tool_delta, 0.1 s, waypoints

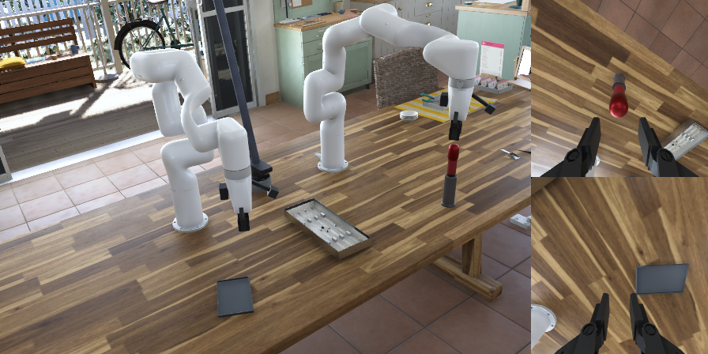R -128 749 1193, 0 100 0, 6 0 -100, 27. L 562 642 1473, -2 100 0, -43 -1 -90, 50. Camera 920, -4 46 89, 100 8 0

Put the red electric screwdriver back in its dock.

done
